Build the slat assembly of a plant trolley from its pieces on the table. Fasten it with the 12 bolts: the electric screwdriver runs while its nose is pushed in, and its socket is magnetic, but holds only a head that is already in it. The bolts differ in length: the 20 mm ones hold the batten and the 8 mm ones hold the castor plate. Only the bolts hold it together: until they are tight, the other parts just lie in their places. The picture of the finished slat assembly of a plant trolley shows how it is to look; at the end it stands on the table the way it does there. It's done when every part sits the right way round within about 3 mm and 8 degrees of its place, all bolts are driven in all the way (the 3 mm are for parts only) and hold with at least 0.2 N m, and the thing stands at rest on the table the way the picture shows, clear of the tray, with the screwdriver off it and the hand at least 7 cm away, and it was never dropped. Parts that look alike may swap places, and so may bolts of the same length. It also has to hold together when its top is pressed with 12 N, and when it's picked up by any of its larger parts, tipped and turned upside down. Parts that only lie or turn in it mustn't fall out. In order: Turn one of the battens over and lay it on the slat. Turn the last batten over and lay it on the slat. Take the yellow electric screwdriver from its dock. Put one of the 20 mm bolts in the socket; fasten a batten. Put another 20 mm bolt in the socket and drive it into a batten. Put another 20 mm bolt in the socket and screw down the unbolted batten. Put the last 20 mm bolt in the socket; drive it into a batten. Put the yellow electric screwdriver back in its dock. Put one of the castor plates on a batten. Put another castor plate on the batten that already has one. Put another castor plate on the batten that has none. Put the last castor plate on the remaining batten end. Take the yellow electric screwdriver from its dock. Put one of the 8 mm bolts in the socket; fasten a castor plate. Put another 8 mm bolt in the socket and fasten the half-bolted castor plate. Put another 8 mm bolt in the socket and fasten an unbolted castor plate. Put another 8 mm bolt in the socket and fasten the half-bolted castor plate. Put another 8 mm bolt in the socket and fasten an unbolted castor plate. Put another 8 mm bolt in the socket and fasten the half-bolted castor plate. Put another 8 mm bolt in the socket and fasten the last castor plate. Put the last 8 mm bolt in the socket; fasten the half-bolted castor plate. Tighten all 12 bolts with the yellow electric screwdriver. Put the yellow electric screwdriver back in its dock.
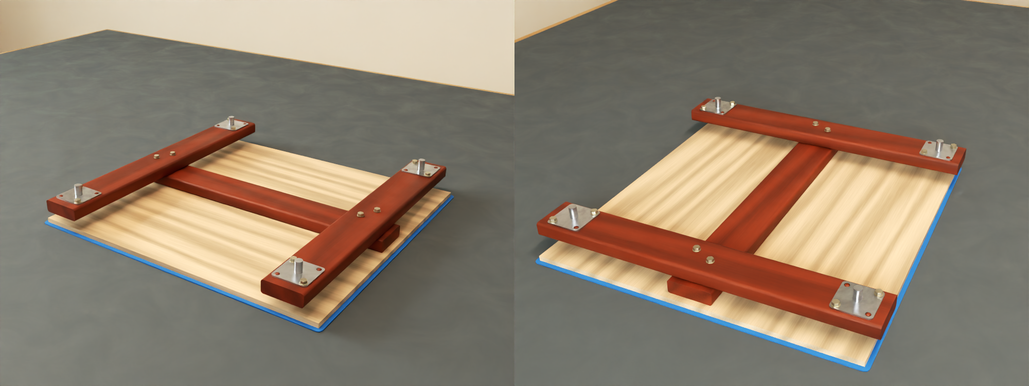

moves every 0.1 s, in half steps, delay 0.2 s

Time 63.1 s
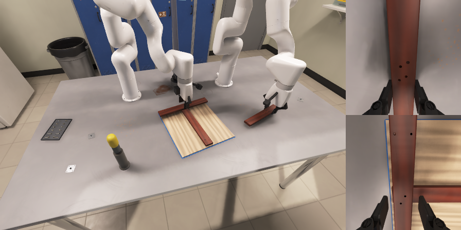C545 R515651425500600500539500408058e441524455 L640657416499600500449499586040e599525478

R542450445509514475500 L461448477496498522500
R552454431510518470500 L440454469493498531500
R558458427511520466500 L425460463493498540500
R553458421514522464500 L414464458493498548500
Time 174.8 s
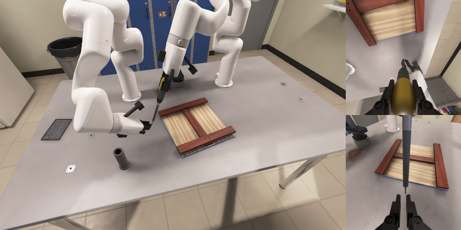C545 R468635369561563547561501421007e442533424 L491592384467591475517480404035e580526478

R426510534497506520500 L537504560501534480500
R419508544496506522500 L542512567503538476500
R415508553497506524500 L546512573503542474500
R414506555497508526500 L549514578505546474500
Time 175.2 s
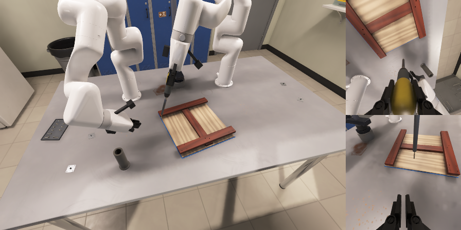C545 R454637374555571544557506418008e439530429 L498592394475595481494479402035e583524484

R412508555495508526500 L551516578507548475500
R412510548495508526500 L552518574508546477500
R409510537495508526500 L547520571510542480500
R404508525495508526500 L538522558511534484500e518500517
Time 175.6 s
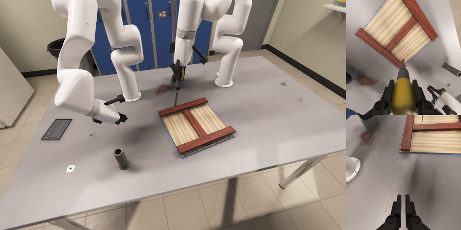C545 R435638386544581539550514415008e430525442 L509596411489599491458487410035e587523494

R396510515495510528500 L529526545508526486500
R396512507493510527500 L521528529507518491500
R392512499491510525500 L509528519504512495500
R393512497493510525500 L504524507
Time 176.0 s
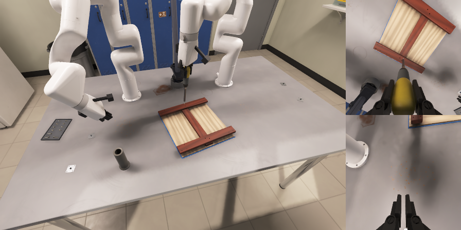C545 R414641391531589533541519411008e424524452 L517601422499600498437498422035e591523499

R391510495493510525500 L499516504
R392508491491510525500 L499510502
R393506489489510524500 L499506502
R398506486489510524500
